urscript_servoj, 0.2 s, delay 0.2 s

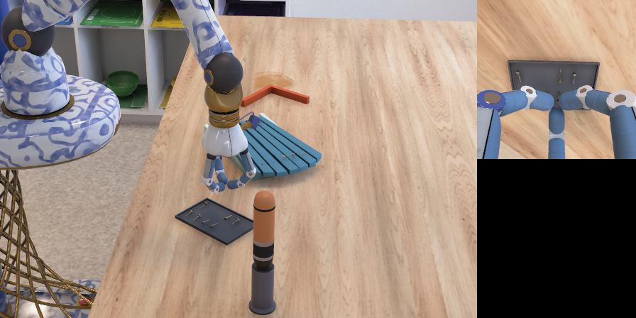R joints 2 44 -29 102 32 42 18, 495 -188 76, 0 1 -100, 40 -92 -1, 9, tips 0 -12 132, 11 6 133, -11 6 133. Torso joints 528. Base. Camera 632 -1567 903, -7 87 -48, 100 8 0
servoj([0.0300, 0.7752, -0.5132, 1.7750, 0.5501, 0.7380, 0.3210])
rq_move(240)
set_thumb([0.000, -0.012, 0.132])
set_index([0.011, 0.006, 0.133])
set_middle([-0.011, 0.006, 0.133])
set_torso([0.528])
set_base([0.000, 0.000, 0.0000])

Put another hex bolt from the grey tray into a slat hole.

servoj([0.1070, 0.8398, -0.5186, 1.7850, 0.6206, 0.6850, 0.3017])
rq_move(239)
set_index([0.011, 0.006, 0.132])
set_middle([-0.010, 0.006, 0.133])
set_base([0.000, 0.000, 0.0001])
